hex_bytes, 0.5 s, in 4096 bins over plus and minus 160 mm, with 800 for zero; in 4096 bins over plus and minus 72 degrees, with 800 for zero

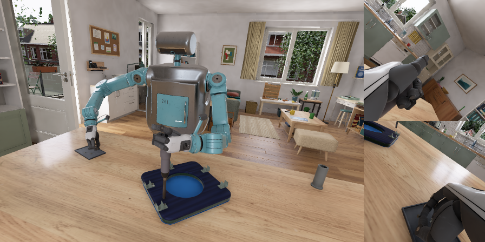R -434 480 885, 26 97 -1, 8 -3 -100, 0, tips 18 39 106, 20 52 108, 7 44 66. L -92 219 519, -95 -8 31, 31 3 95, 0, tips 65 -95 80, 22 -33 65, 5 -30 62. Base. Camera 497, 2 30 95, 100 -7 0

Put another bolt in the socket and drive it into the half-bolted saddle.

8018017ED800800800FFF7F97EE805800800800800800800800800800800800800FFF800800800800800800800800800800800800
